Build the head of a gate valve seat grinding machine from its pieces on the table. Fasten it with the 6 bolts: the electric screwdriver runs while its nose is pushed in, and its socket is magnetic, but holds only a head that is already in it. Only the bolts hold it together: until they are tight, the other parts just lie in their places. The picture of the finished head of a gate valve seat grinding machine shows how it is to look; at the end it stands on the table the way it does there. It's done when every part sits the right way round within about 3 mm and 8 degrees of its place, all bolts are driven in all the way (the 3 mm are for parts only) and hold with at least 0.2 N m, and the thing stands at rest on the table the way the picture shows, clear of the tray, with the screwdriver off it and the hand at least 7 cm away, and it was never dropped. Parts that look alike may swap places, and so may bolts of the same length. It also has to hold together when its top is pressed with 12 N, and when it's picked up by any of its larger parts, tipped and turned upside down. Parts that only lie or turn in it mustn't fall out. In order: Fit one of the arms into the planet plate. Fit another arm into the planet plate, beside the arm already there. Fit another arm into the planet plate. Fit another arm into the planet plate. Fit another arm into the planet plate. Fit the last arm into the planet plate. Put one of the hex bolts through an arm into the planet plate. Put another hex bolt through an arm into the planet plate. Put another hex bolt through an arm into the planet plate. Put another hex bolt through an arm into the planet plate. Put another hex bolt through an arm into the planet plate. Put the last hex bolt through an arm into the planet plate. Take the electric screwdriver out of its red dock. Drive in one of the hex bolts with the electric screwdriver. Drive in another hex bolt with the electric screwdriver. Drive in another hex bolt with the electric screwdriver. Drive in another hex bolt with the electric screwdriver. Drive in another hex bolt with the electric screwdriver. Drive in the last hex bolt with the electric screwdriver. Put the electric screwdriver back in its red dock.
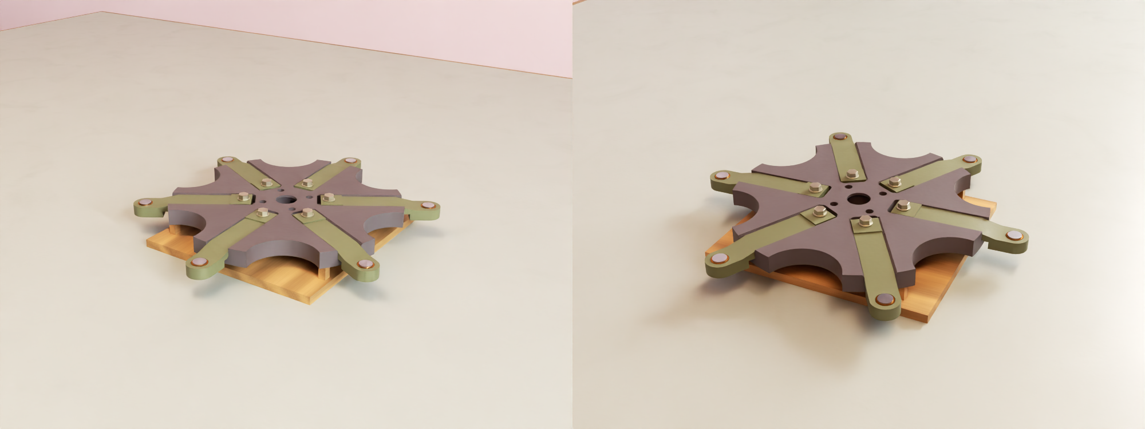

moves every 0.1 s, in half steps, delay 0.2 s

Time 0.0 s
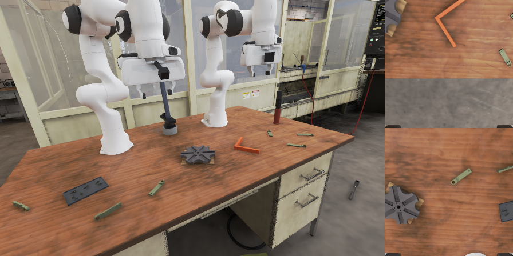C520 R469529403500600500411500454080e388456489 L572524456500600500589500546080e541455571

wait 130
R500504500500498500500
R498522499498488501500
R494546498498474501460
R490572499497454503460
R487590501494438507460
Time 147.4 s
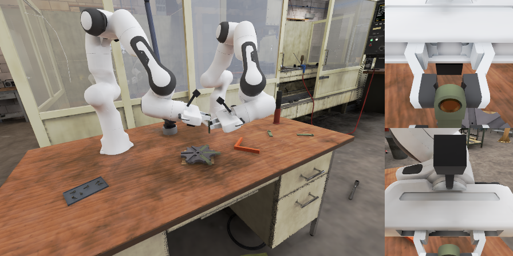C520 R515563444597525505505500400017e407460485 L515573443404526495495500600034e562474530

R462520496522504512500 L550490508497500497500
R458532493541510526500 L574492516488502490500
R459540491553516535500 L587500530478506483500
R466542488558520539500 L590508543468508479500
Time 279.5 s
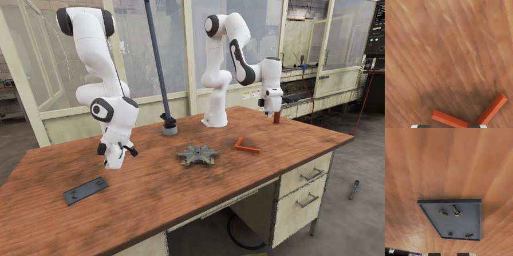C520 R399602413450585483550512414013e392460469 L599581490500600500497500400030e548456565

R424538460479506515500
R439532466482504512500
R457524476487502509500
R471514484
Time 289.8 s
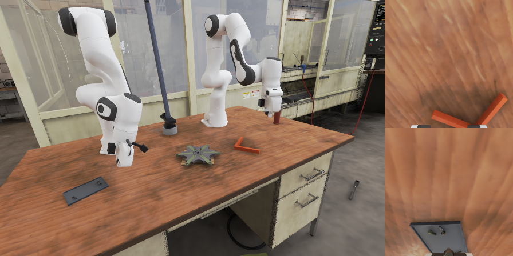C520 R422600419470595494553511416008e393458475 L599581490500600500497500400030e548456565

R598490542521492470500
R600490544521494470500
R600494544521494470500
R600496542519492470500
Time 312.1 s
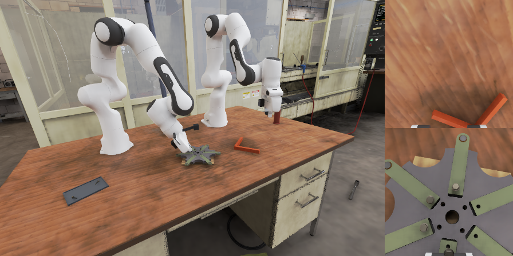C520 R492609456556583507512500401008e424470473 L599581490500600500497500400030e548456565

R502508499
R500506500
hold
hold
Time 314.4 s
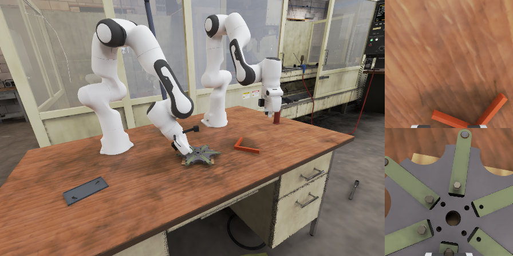C520 R492610456556582507513500401008e425471473 L599581490500600500497500400030e548456565

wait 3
R498506499
R496504499
R496504501
R496504499
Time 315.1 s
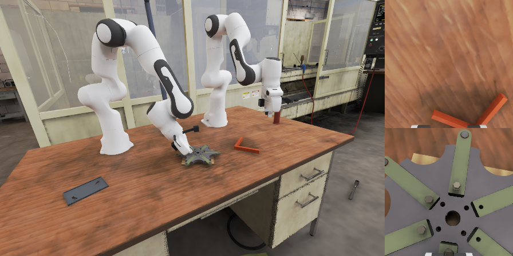C520 R492610456556582507513500401008e425471473 L599581490500600500497500400030e548456565

R499504498
R501504498
R502504501
R503504503
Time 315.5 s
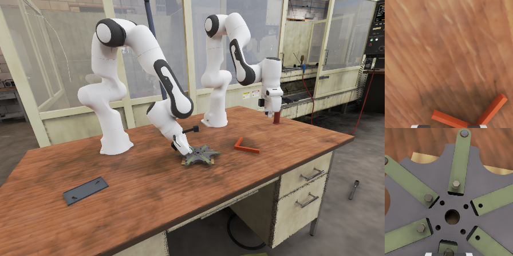C520 R491610456556583507513500401008e425471473 L599581490500600500497500400030e548456565

R501504504
hold
hold
R500506500
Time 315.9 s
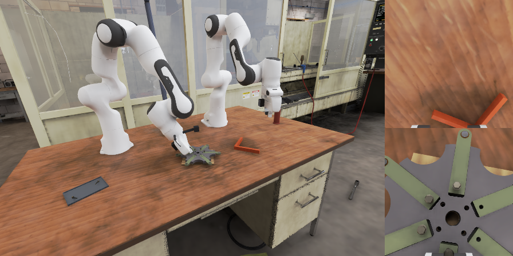C520 R492610456556583507513500401008e425471473 L599581490500600500497500400030e548456565

hold
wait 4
R500502500
R500492500
R500482500
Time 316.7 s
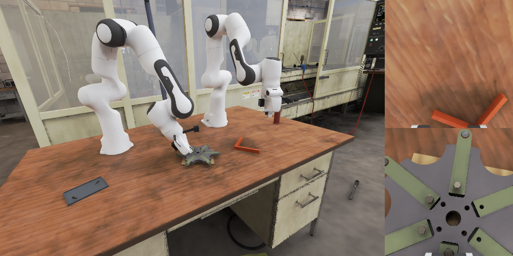C520 R492610456556582507513500401008e425471473 L599581490500600500497500400030e548456565

R500476500
R500480500
hold
hold
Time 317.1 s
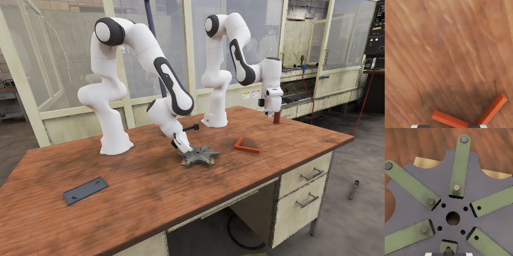C520 R492607456556583507513500401008e422469474 L599581490500600500497500400030e548456565

hold
hold
hold
hold
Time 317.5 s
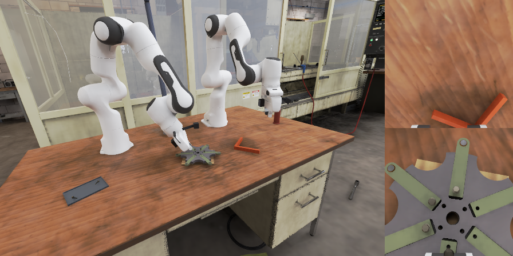C520 R492606456556583507513500401008e422469475 L599581490500600500497500400030e548456565

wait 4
R500502500
R498516499
R498526501
R498522501
R499512498
hold
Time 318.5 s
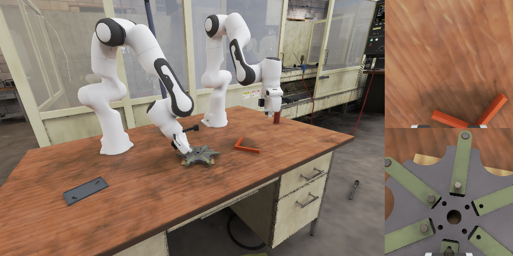C520 R491610457556583507513500401008e424471473 L599581490500600500497500400030e548456565

R498502499
R499502498
R501504498
R502504499
hold
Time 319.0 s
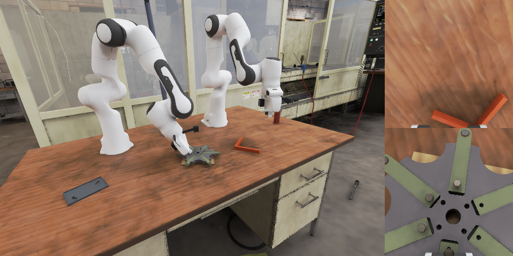C520 R491610456556583507513500401008e425471473 L599581490500600500497500400030e548456565

R501498502
hold
R500500500
hold
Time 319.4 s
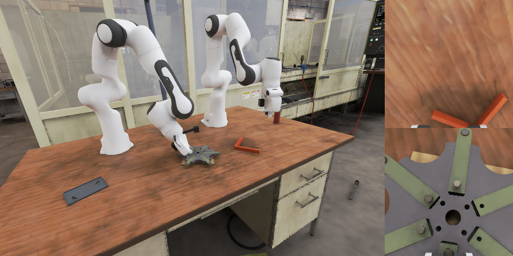C520 R492611456556583507513500401008e425471473 L599581490500600500497500400030e548456565

hold
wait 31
R498504499
R498506499500500500515
R498504499500500500505
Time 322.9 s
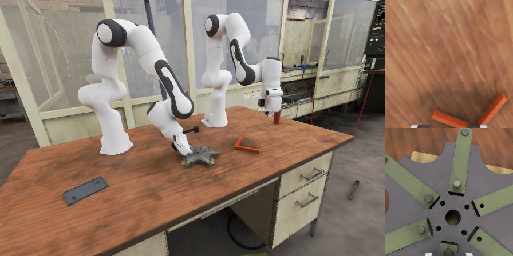C520 R492611456556583507513500401008e425471473 L599581490500600500497500400030e548456565

hold
R500500500
hold
hold
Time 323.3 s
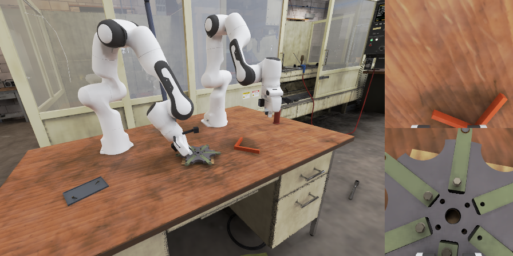C520 R491611456556583507513500401013e426472473 L599581490500600500497500400030e548456565

R500496500
R500478500500502500500
R495458496502506501500
R472448482512520501500
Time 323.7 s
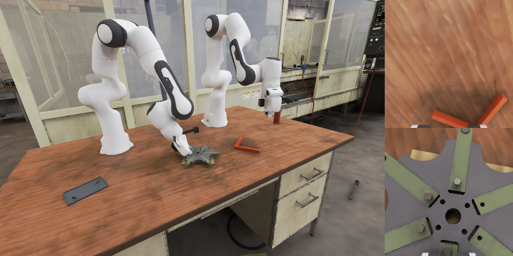C520 R491610456556583507513500401013e424471473 L599581490500600500497500400030e548456565

R443450468523536500500
R421466455529548500500
R412486451533554501500
R408498450537558500500
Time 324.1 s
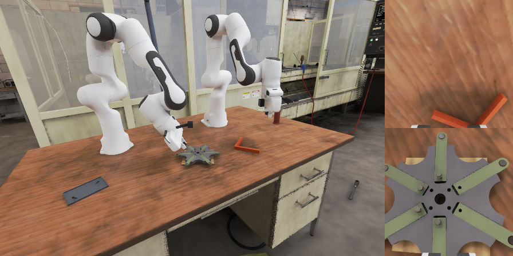C520 R481600450557582505488514402013e412463477 L599581490500600500497500400030e548456565

R408498450540562499500
R409502452542564499500
R413506453542564499500
R415508454542564497500
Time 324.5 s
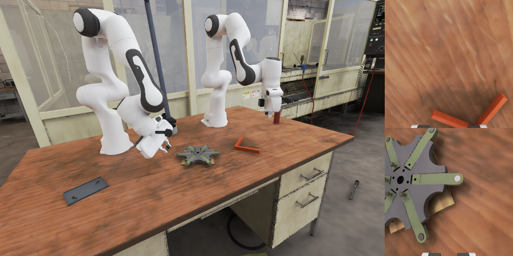C520 R461600439559580502447541425013e402460477 L599581490500600500497500400030e548456565

R418508452542564497500
R419512455543562495500
R419514457543562495500
R419514457545562496500
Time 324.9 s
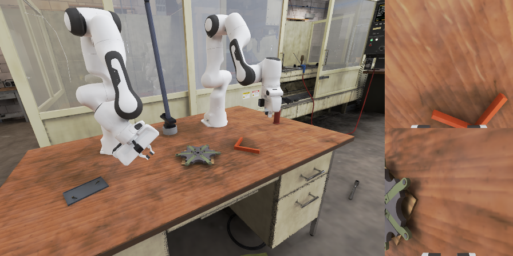C520 R443601429562578499424560474013e397459474 L599581490500600500497500400030e548456565

R421510455543562495500
R421510455545562494500
R422512453546562492500
R420514451546560492500
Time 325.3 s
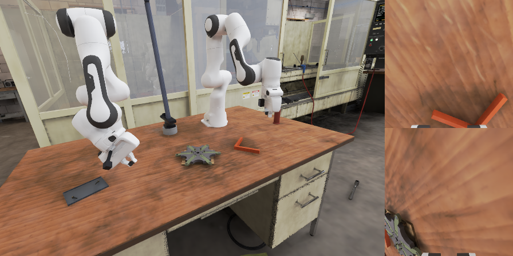C520 R426604420564576496428562532013e392460468 L599581490500600500497500400030e548456565

R418516452546560492500
R414516449546560492500
R412518449546560490500
R411518446546556490500
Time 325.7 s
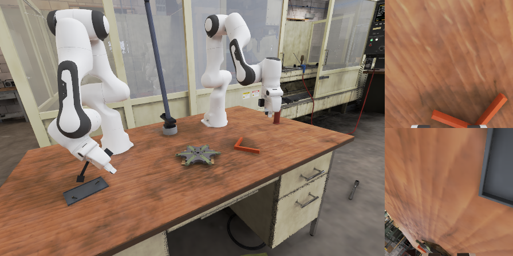C520 R408608409566574492458546578013e387463459 L599581490500600500497500400030e548456565

R411518448544554489500
R412516451540550490500e465528455
R415514454534544491500
R432510462525532492500
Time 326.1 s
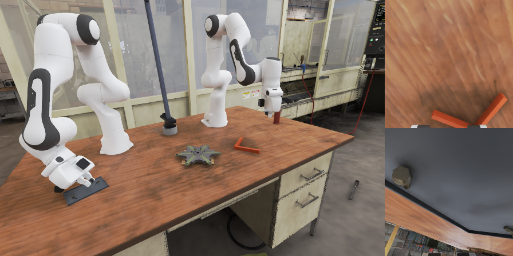C520 R389611398568572490498516599013e381469449 L599581490500600500497500400030e548456565

R449506474518520495500
R467502483509512496500
R480498490504508499500
hold
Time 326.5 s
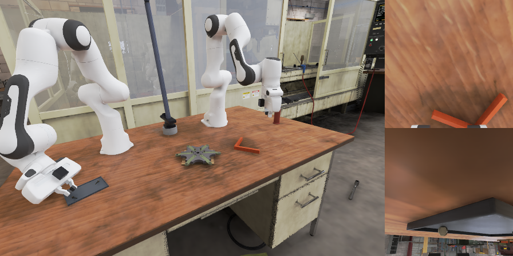C520 R377613391570571488516501599013e377473443 L599581490500600500497500400030e548456565

R499500498
hold
hold
hold
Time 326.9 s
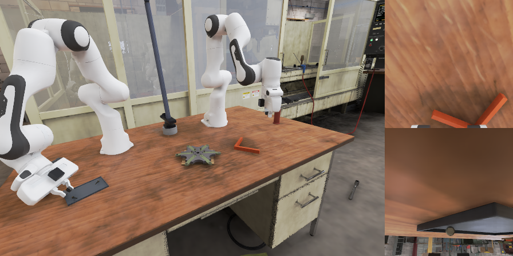C520 R376613391570571488517500598013e376473443 L599581490500600500497500400030e548456565

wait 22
R506504500
R515508500
R519510499
R517510498
R511510499
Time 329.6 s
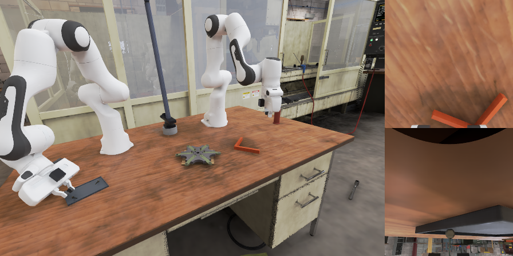C520 R378614391570571488517500599013e377474442 L599581490500600500497500400030e548456565

R504512499
R500510500
R500508500
R498504499
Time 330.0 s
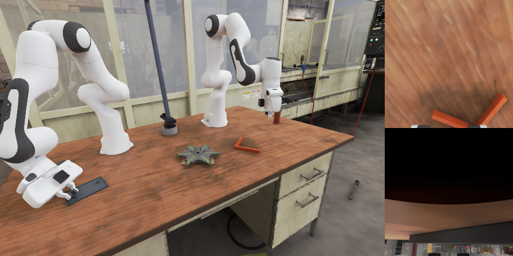C520 R380616390569571488517500599013e378475441 L599581490500600500497500400030e548456565

R498504499
R498504499
hold
R499502502
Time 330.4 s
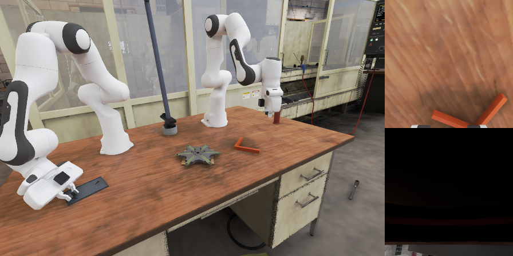C520 R380617390570571488517500598013e378476440 L599581490500600500497500400030e548456565

R499504502500500500487
hold
hold
hold
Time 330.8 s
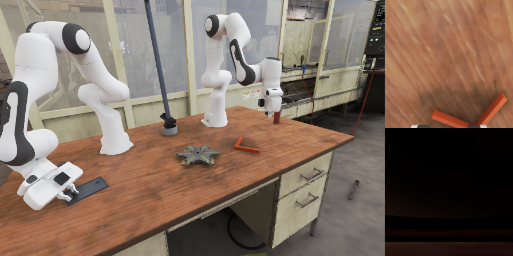C520 R380618391570571488517500599009e378476440 L599581490500600500497500400030e548456565

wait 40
R502490501
R504470501498498501500
R525452509489486503500
R554448523478474506500
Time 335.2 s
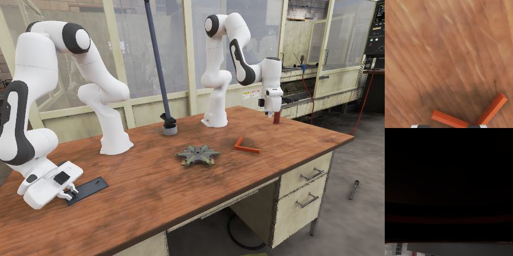C520 R380615391569571487517501599008e378474442 L599581490500600500497500400030e548456565

R578456534469464508500
R584466540466458509500
R590474543462452510500
R592478544460448510500
